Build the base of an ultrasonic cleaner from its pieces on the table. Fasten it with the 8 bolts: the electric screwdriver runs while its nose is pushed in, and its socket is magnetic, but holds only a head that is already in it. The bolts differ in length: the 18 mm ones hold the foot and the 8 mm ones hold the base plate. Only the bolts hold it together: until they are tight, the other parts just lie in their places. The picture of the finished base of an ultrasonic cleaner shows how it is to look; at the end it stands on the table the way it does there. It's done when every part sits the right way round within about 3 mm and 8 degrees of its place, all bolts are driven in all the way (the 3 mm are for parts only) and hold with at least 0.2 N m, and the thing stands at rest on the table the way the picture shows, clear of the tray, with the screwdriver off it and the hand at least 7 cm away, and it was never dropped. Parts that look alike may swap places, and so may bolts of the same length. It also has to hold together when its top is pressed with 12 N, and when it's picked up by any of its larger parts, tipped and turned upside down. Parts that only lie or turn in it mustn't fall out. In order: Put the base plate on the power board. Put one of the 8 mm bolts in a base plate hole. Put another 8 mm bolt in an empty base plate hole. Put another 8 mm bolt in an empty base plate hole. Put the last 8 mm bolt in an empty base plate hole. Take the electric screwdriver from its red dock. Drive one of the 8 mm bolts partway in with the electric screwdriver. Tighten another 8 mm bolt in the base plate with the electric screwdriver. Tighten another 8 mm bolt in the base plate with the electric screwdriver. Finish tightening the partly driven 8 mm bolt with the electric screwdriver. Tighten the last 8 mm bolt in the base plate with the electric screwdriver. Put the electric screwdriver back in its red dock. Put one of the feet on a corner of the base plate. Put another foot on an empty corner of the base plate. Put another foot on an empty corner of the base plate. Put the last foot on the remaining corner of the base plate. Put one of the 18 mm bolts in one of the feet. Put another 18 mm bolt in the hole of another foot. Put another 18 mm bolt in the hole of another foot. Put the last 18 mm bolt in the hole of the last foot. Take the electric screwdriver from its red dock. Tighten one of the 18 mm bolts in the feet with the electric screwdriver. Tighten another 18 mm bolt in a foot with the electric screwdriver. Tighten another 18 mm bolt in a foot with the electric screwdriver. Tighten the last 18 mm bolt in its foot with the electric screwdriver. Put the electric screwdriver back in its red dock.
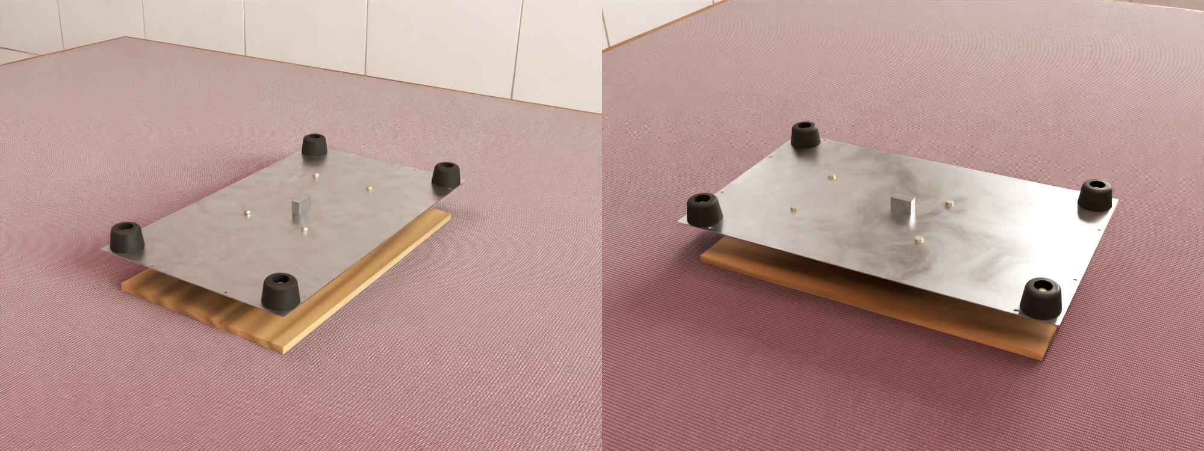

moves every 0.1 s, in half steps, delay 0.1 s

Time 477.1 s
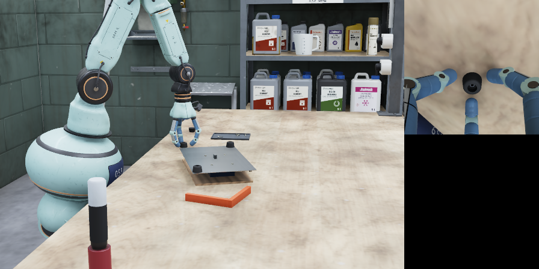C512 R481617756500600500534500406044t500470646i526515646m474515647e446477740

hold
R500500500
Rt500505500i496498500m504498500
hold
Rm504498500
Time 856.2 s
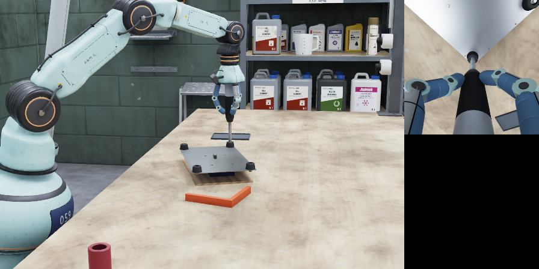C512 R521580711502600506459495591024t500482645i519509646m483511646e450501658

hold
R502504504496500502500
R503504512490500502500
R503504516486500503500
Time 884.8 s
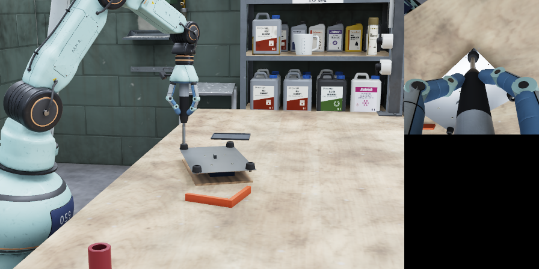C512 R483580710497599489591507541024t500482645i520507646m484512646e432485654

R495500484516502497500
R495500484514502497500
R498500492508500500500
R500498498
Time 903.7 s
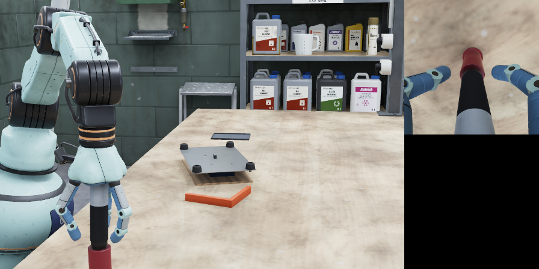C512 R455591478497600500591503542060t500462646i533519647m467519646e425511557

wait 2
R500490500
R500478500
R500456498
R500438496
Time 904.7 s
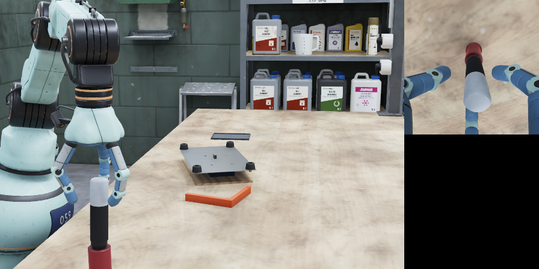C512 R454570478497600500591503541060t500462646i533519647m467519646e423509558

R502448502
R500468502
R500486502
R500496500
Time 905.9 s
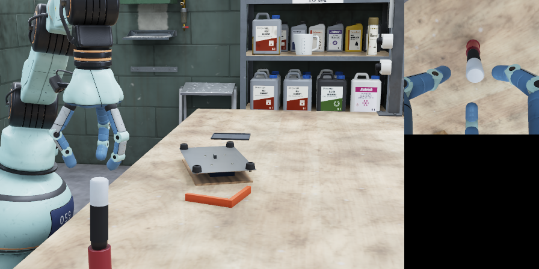C512 R455560478497600500591503541060t500462646i533519647m467519646e423510557

hold
hold
hold
hold
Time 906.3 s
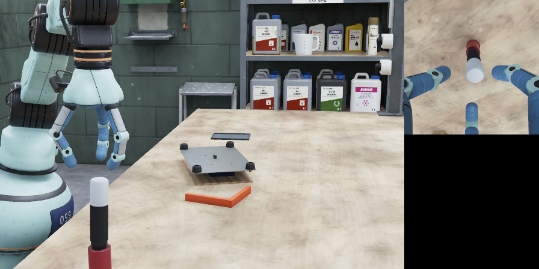C512 R455560478497600500591503541060t500462646i533519647m467519646e423510557

done
